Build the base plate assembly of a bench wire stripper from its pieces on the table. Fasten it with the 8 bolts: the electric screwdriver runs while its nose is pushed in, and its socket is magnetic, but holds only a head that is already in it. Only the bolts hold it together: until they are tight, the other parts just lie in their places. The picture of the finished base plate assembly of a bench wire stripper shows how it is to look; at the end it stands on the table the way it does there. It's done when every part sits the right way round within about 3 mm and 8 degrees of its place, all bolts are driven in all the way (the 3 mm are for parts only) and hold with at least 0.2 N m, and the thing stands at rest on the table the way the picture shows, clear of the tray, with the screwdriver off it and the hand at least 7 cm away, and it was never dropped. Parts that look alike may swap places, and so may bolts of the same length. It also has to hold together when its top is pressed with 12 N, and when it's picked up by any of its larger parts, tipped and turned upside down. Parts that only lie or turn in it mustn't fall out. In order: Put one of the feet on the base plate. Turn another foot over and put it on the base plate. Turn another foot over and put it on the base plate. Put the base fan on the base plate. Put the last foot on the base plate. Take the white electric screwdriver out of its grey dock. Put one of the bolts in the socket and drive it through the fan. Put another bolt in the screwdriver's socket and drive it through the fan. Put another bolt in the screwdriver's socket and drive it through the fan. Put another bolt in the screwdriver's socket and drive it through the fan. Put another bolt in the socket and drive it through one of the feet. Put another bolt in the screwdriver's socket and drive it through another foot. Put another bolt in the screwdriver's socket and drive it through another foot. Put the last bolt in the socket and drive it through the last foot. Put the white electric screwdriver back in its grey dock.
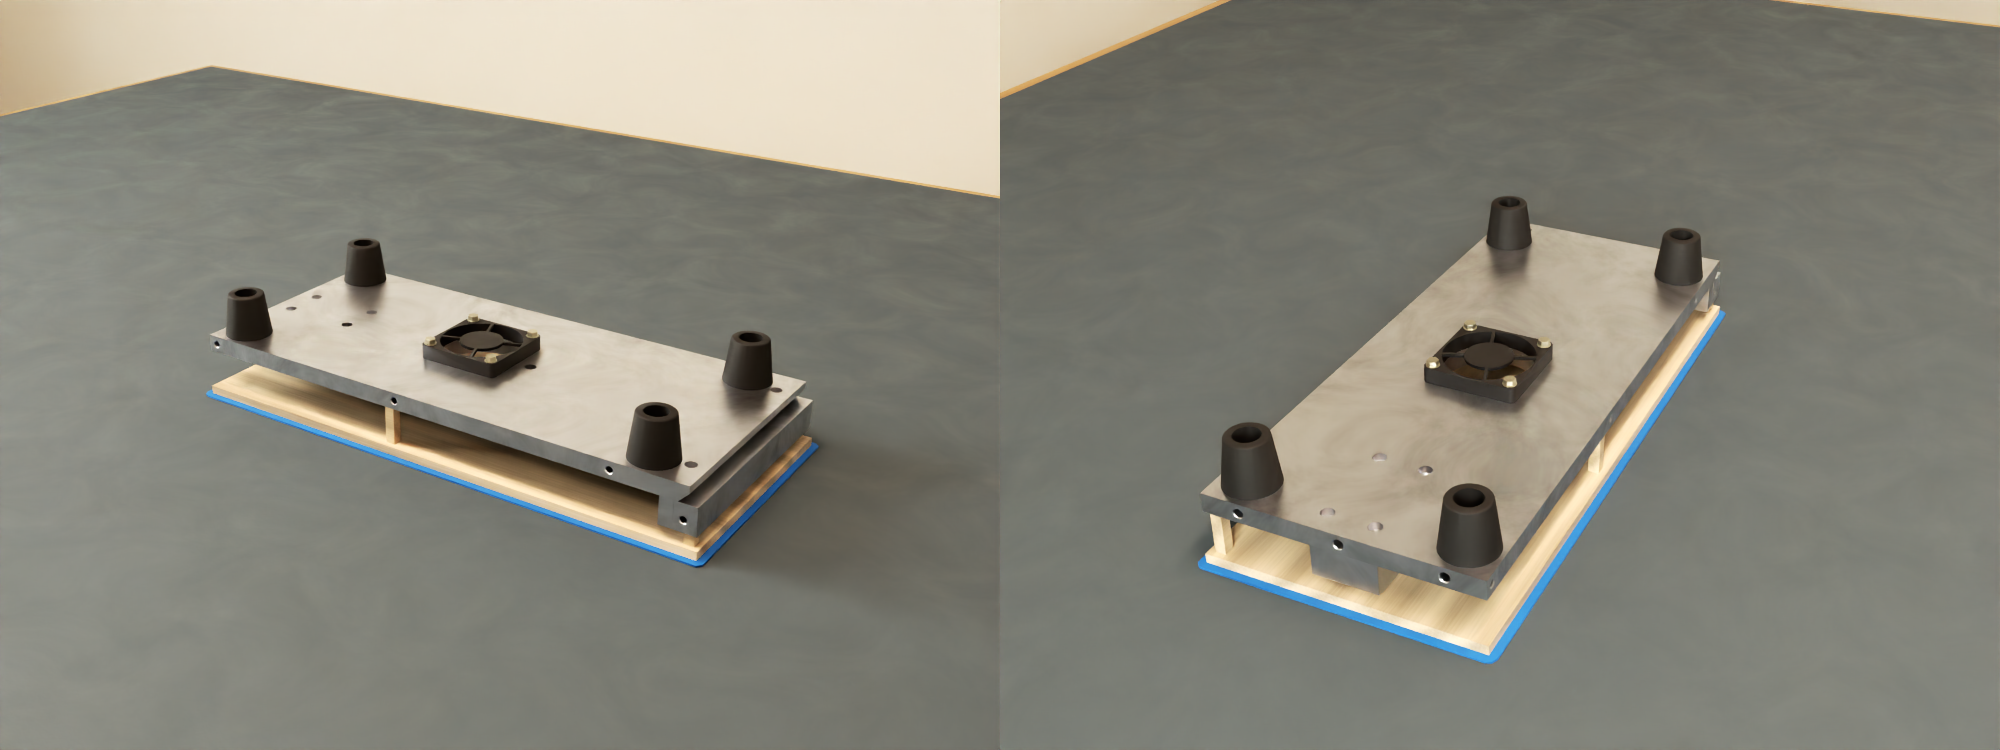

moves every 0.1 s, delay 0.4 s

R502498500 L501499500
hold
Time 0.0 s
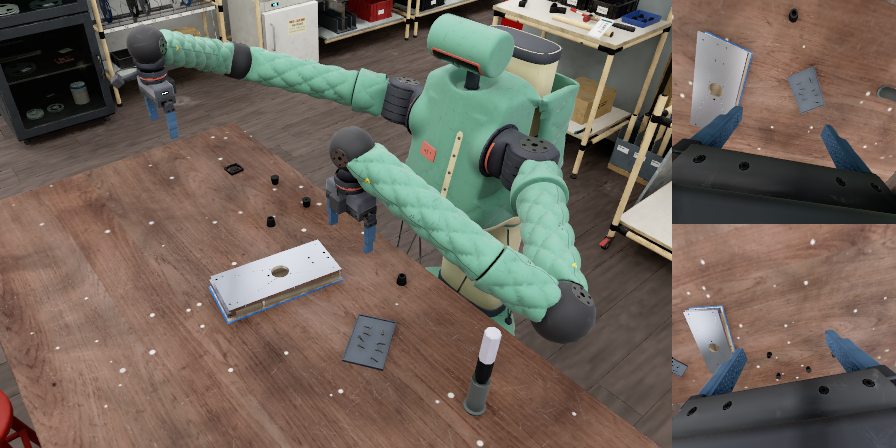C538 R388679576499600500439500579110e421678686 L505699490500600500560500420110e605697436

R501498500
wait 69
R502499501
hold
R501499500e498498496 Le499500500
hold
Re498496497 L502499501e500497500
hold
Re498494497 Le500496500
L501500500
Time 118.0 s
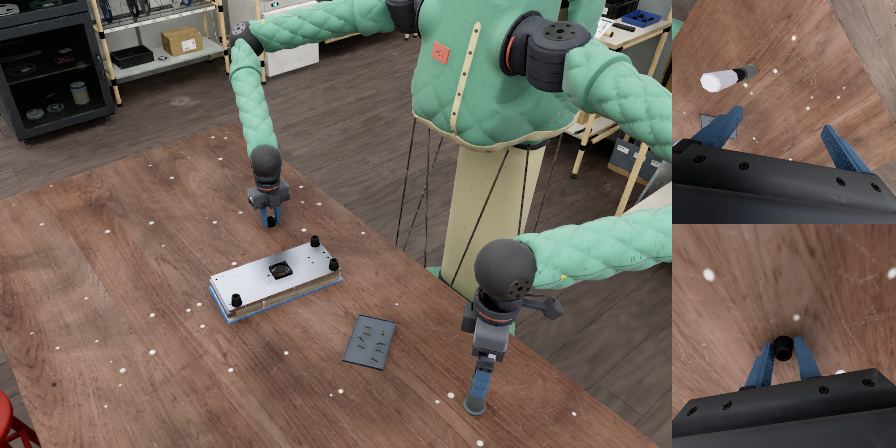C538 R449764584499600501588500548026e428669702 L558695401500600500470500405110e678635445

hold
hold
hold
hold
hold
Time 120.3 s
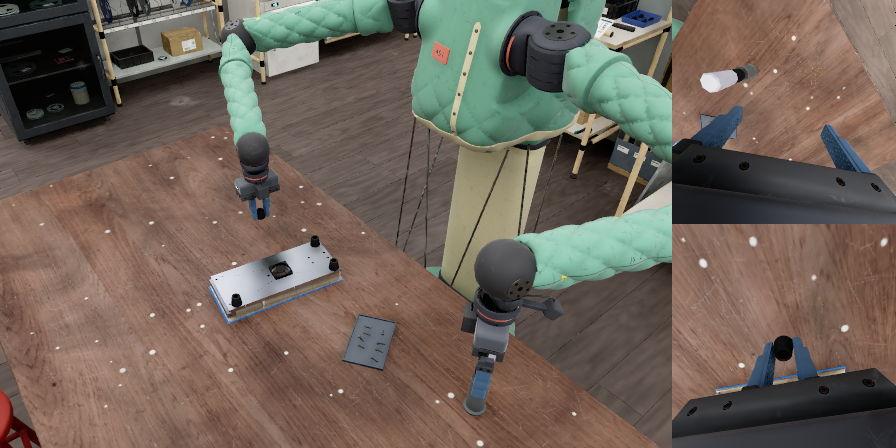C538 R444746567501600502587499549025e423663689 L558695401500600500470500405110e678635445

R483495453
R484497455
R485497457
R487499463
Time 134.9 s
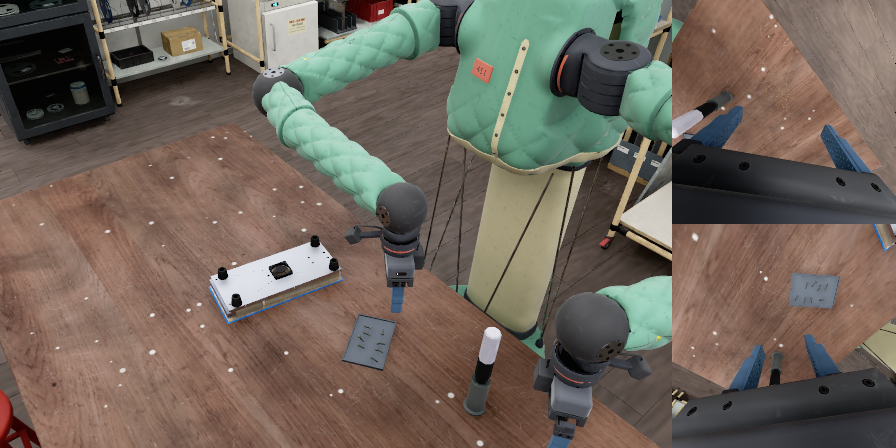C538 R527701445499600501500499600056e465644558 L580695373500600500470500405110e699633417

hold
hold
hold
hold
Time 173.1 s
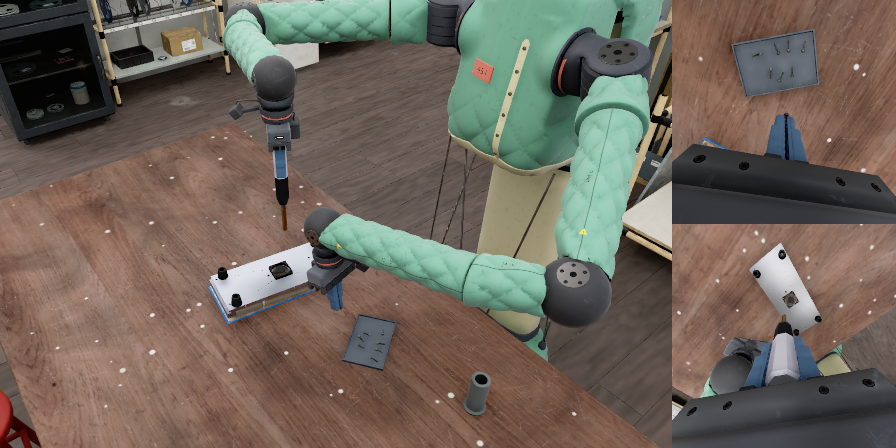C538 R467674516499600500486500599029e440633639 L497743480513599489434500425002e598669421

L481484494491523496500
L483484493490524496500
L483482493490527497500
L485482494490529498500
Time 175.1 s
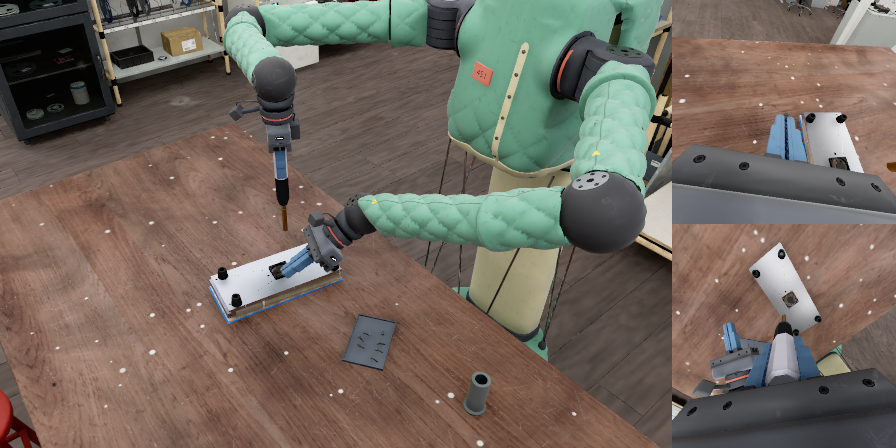C538 R467674516499600500486500599029e440634639 L469714479419556481479502598002e595623416

L509500510502516507500e518522494
Re500506495 L510503509502514507500e519529494
L509500508502513507500e519530495
L509502508502512506500e519535496
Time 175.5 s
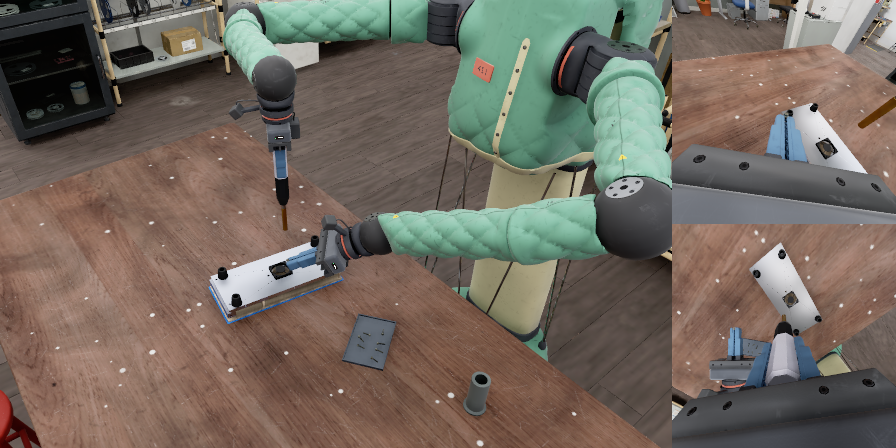C538 R467673516499600500486500599029e440633639 L472712483411545510512501599002e606622412

L510506508503510505500e520543497
L508503507503508504500
L507503505502507504500e520543500
L507503504501506503500
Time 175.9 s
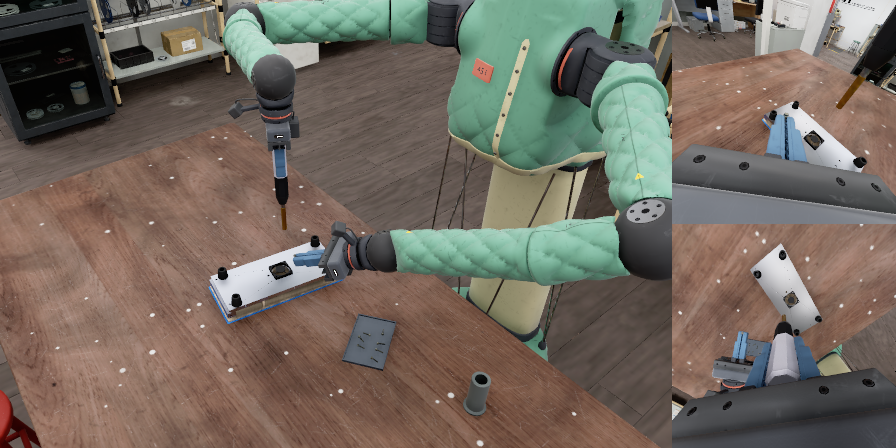C538 R467673516499600500486500599029e440633639 L475713487411536530532501595002e615630409

L506502504501504503500
L505501506501504502500
L504501504501503502500
L504501503501503502500
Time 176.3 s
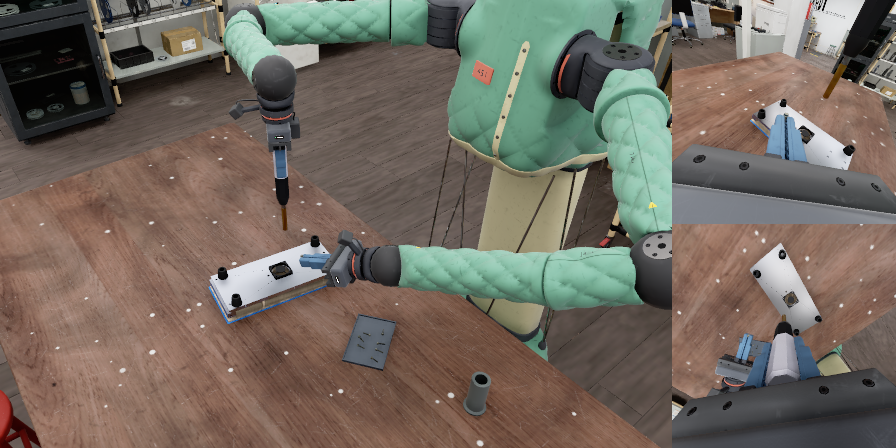C538 R467674516499600500486500599029e440634639 L479716490414529541543501590002e623643408

L504501504501503502500
L503500504501502502500
L503500504501502501500
L503500503501502501500
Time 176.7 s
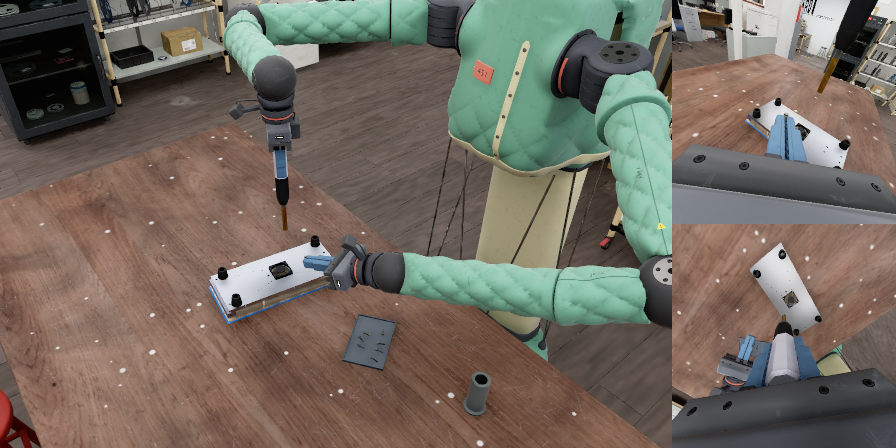C538 R467674516499600500486500599029e440634639 L480717491415526546548501588002e630655409

L504500502
L504501503500502502500
L503500504501502502500
L503501503501502501500e510539517
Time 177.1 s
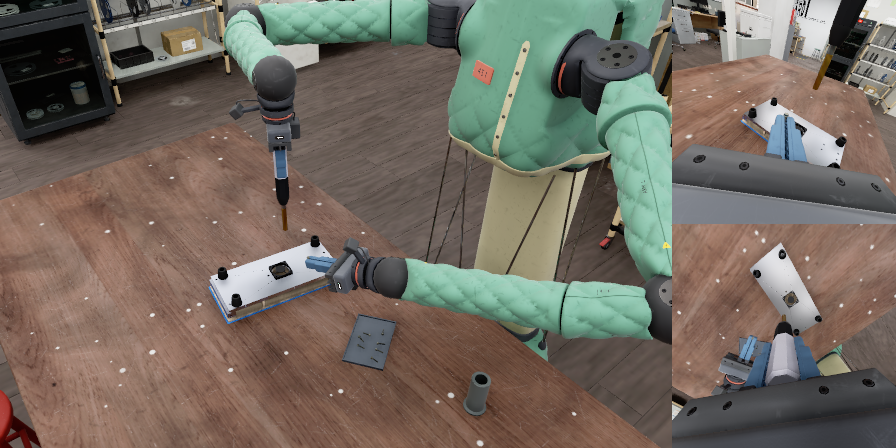C538 R467674516499600500486500599029e440634639 L481718492417524550551500586002e636668411

L503500502501502501500
L504502502
L504502503501502502500
L503501504
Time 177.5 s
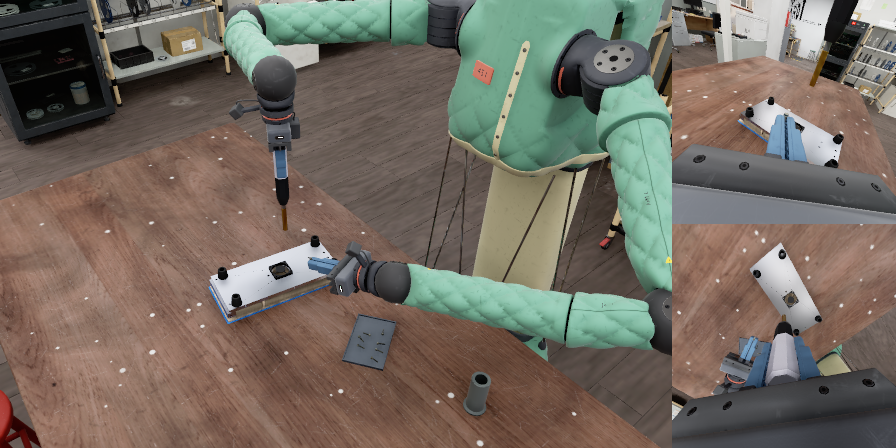C538 R467674516499600500486500599029e440634639 L483719492418522552553500585002e642679415

L504502503501502501500e504528515
L503501502501502501500
L504502502501502502500
L504502503501502502500e503524514
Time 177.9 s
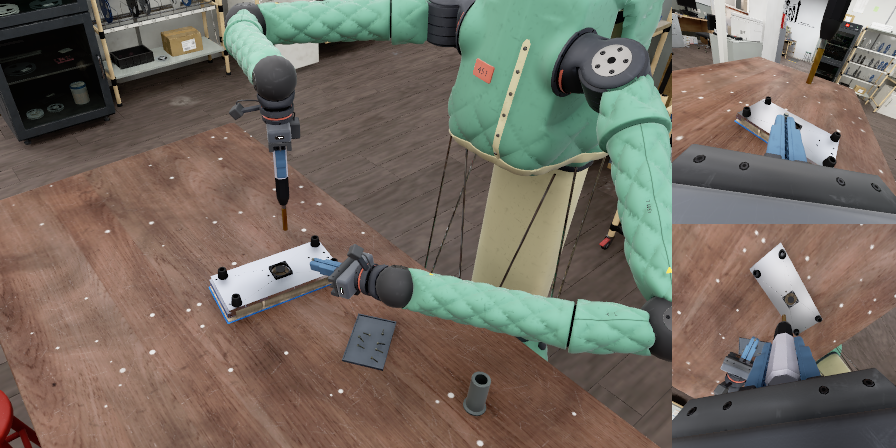C538 R467674516499600500486500599029e440633639 L484720493419520555556500583002e646689419

L504502502500502501500e502522514
L504502502500502501500
L504502502501502501500
L504503502501502501500
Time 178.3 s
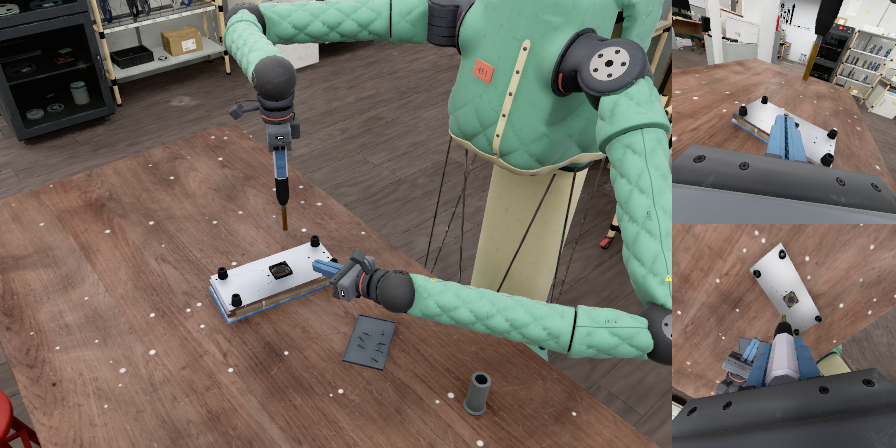C538 R467674516499600500486500599029e440633639 L485722493420518557558500581002e650697424

L503502502501502501500e500518512
L504503502501502501500
L504502502
L503501501500501501500e499513510
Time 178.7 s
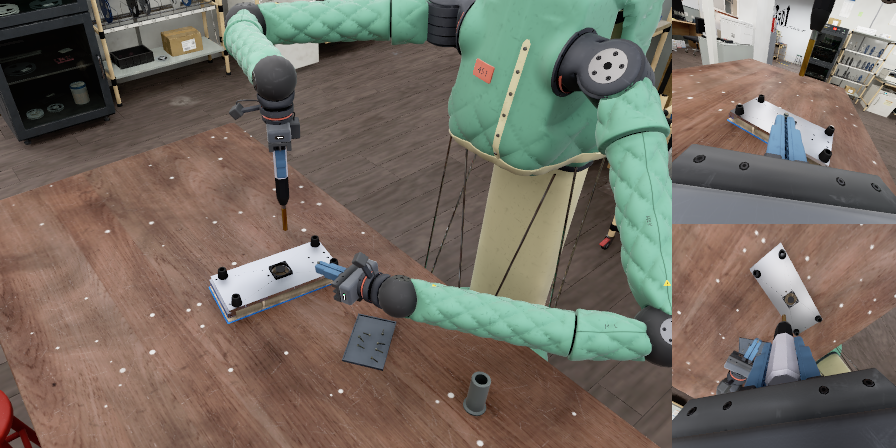C538 R467674516499600500486500599029e440633639 L487723493422516560561500579002e652704428

L503502501500502501500
L504503501
L503500501501501501500
L502500502501501501500
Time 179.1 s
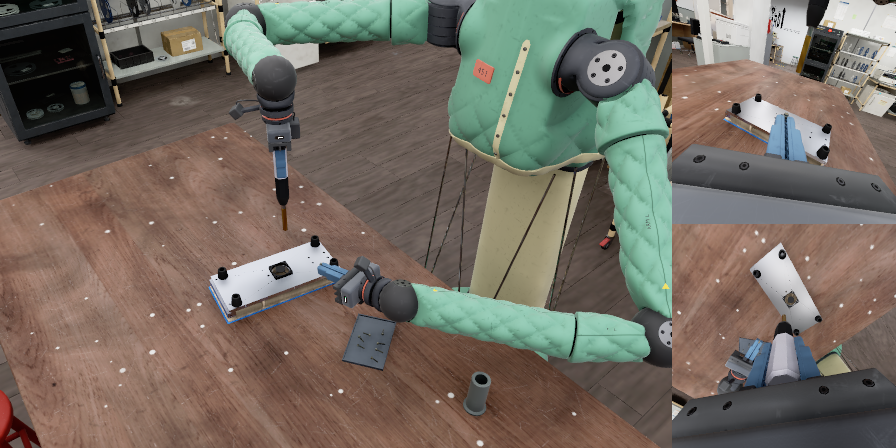C538 R467674516499600500486500599029e440633639 L488725494423515562563500578002e654709432

L502500502
hold
L501499501
hold
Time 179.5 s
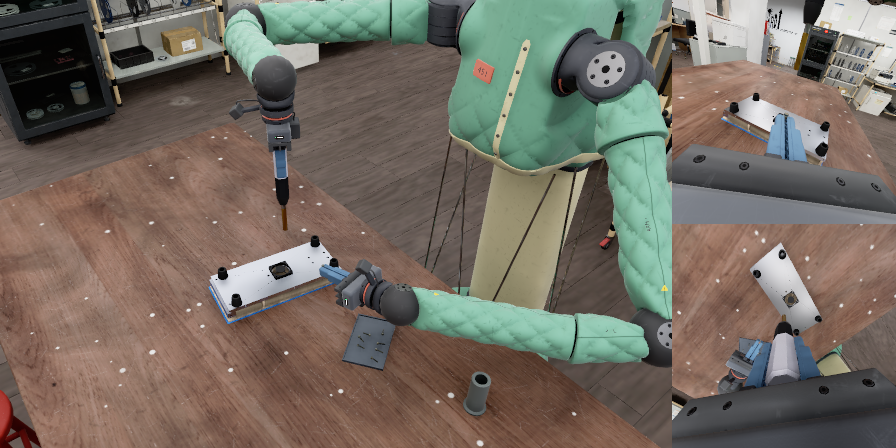C538 R467674516499600500486500599029e440633639 L489726494424513564564500576002e655712434

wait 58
R502498500
R505498497
R509498492
R516499484
R522500477
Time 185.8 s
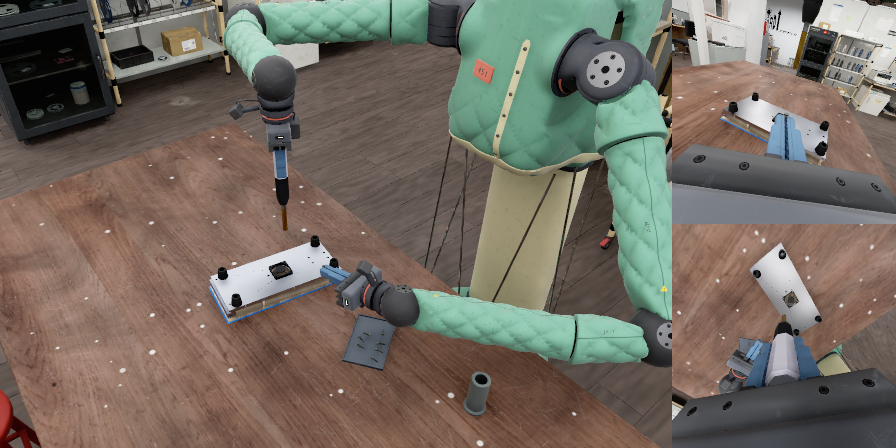C538 R467674516499600500486500599029e440633639 L490727494424513564565501576002e656713435

R528500472
R529499471
R526499474
R523500478
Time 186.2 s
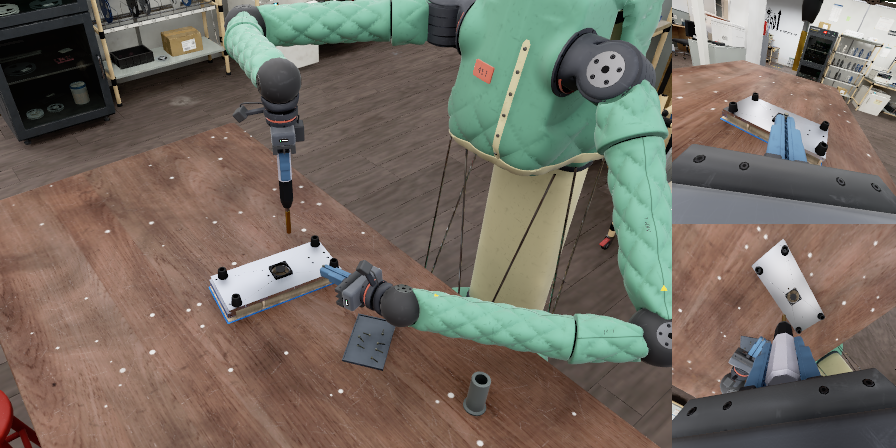C538 R471674512499600500486500599029e440634634 L490727494424513564565501576002e656713435

R519501484
R515500488
R510499492
R507499496
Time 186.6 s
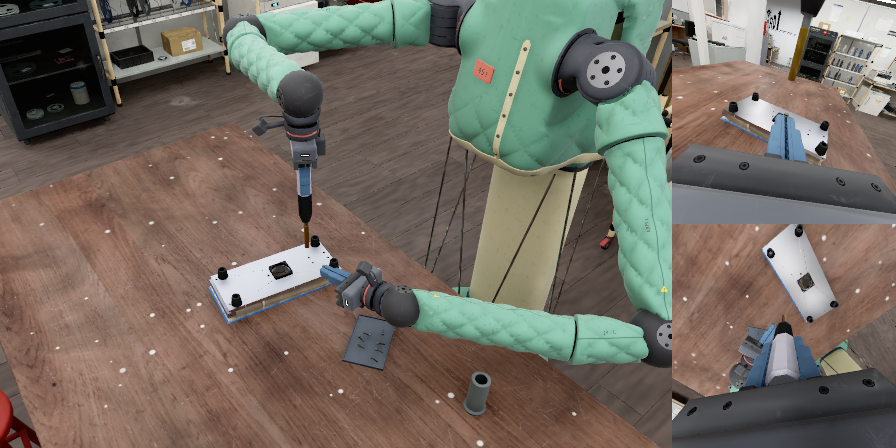C538 R482675500499600500486499599029e441634619 L490727494424513564565501576002e656714435

R504499499
hold
hold
hold
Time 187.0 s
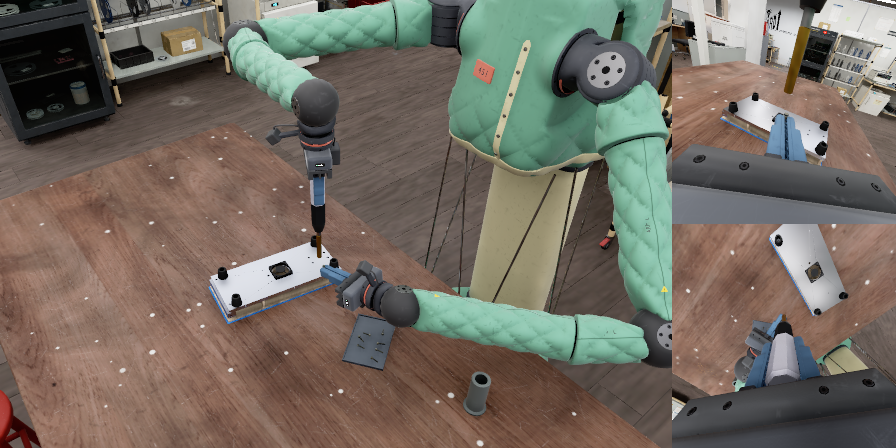C538 R489676494499600500486500599029e442635610 L490727494424513564565501576002e656713435

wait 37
R501498502e500499498
R501500502 Le496506505
R502503503
R503506503
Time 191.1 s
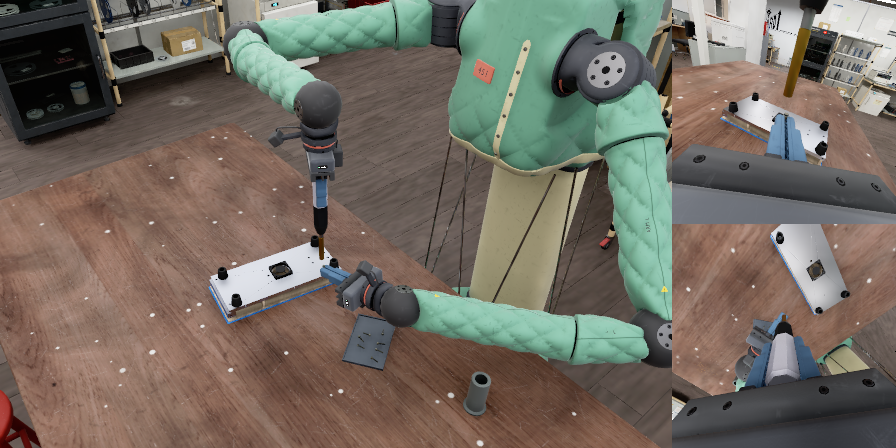C538 R489676493499600500486500599029e442635609 L490727494424513564565501576002e656713435

R504511504
R503509502
R502506501
L501498501
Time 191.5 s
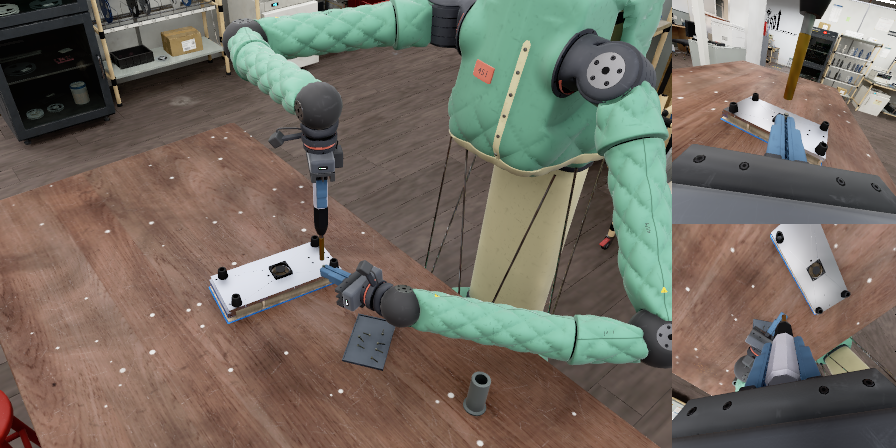C538 R490677493499600500486500599029e442634610 L490726494424513564565501576002e656714436

R500499502500497500500
R499498502500488500500
R499499501500480500500
R501499500500476500500
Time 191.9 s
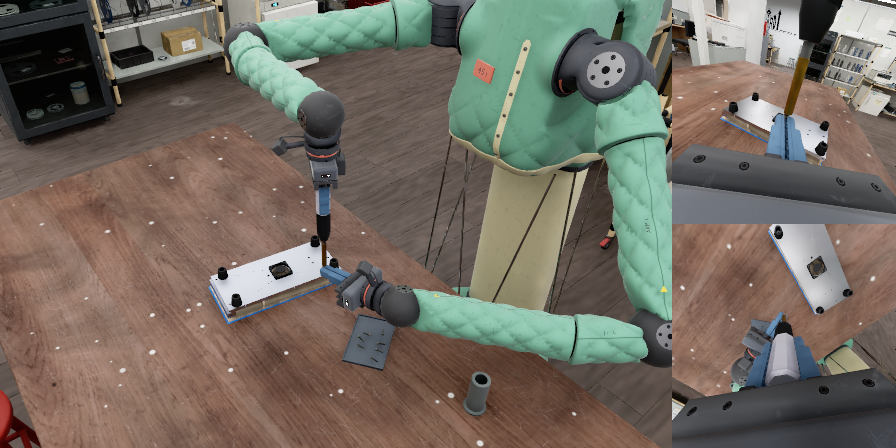C538 R491682494499600500486500599029e442637610 L490727494424513564565501576002e656714436

R503499501500475500500
R503498502499475500500
R501498504500475499500
R500498504500475499500
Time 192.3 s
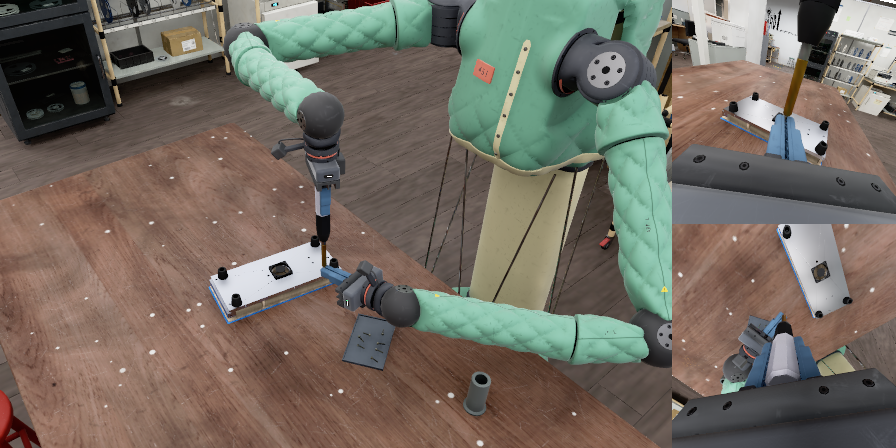C538 R491682494499600500471500596029e442637610 L490727494424513564565501576002e656714436

R499499503500476499500
R498499502501476499500
R498499500501476499500
R499498499501475500500
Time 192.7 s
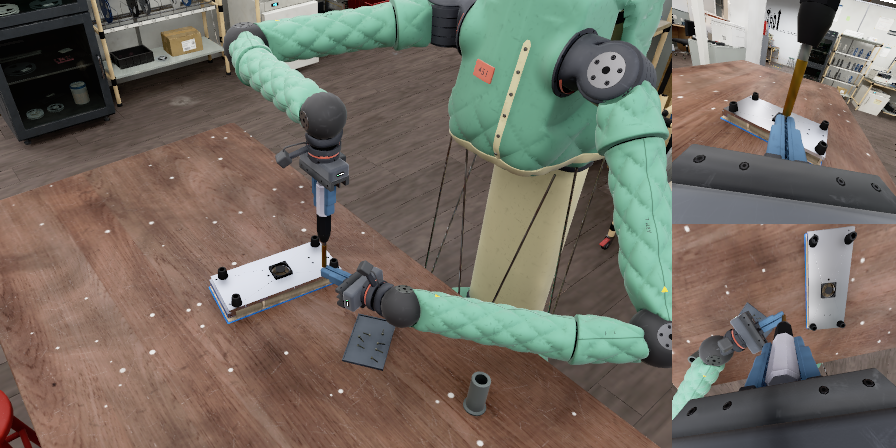C538 R491682494498600499437499578029e442636610 L490727494424513564565501576002e656714436

R501498500500475501500
R501498502499476501500
R501499503499481500500
R500498503500496500500
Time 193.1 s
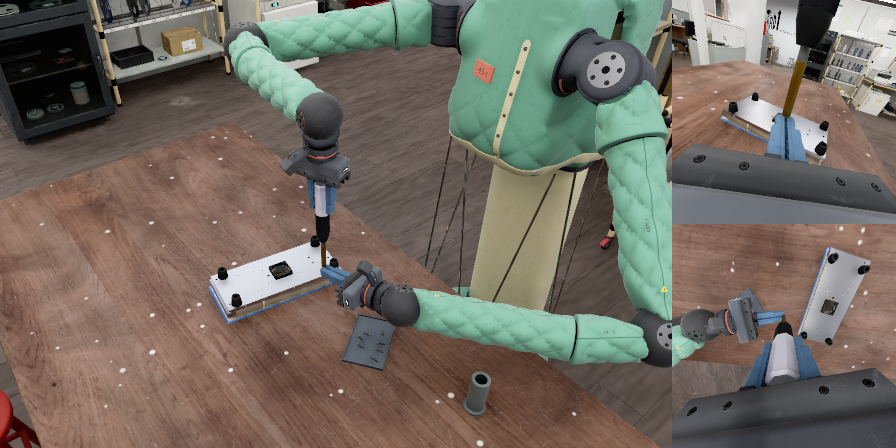C538 R490683494500600499414501551029e442637611 L490726494424513564565501576001e656714436

R500498502500508500500
R500498501500508500500
hold
R501498502
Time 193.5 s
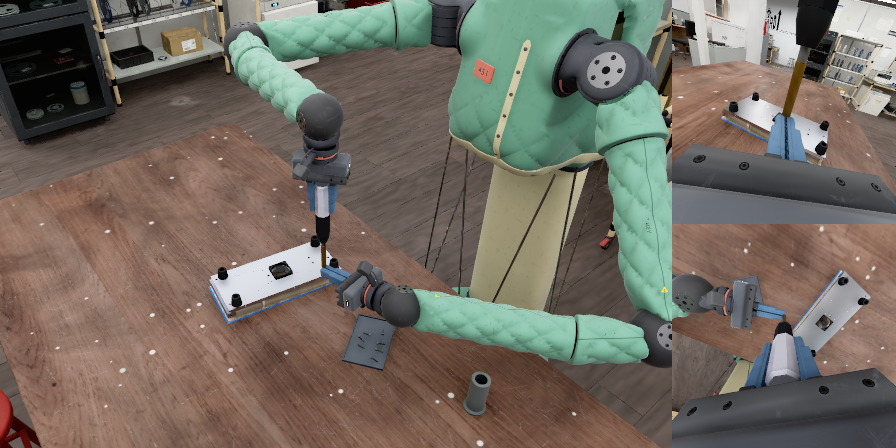C538 R490683494500600499402500519029e442637610 L490727494424513564565501576002e656714436

hold
hold
hold
hold
